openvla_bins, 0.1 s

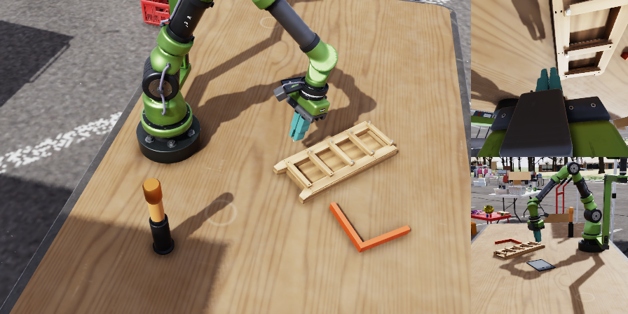R 157 -60 1153, -18 74 65, 55 62 -56, 6. Camera 888, 1 -67 -74

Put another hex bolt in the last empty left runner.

126 138 122 122 119 138 14
